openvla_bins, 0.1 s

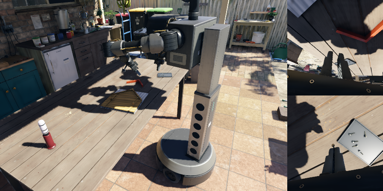R 144 -259 1734, -11 77 63, 69 -40 60, 2. L -41 -194 1548, 53 58 61, -40 -46 79, 13. Base. Camera 767, -4 -86 -51

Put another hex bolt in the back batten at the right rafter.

120 130 122 133 107 125 0 131 120 140 129 128 124 30 128 128 128
